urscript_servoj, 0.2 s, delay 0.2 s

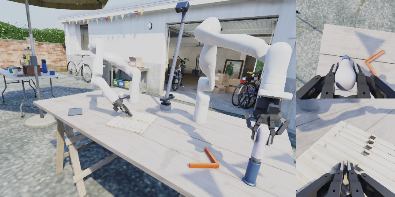R joints -10 60 -34 99 -13 51 136, 379 -78 36, -49 52 -70, 67 73 8, 6. L joints -9 43 64 91 -60 67 -100, 503 691 200, 33 5 -94, 14 -99 -1, 36. Camera 1170 656 466, -78 -57 -27, -60 80 6
servoj([-0.1793, 1.0544, -0.5921, 1.7298, -0.2292, 0.8841, 2.3649]) # right
rq_move(236) # right
servoj([-0.1537, 0.7429, 1.1179, 1.5938, -1.0518, 1.1637, -1.7526]) # left
rq_move(149) # left

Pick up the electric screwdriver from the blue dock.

servoj([-0.1789, 1.0640, -0.5898, 1.7366, -0.2263, 0.8618, 2.3722]) # right
rq_move(231) # right
servoj([-0.1501, 0.7284, 1.1276, 1.5753, -1.0329, 1.1843, -1.7734]) # left
rq_move(255) # left
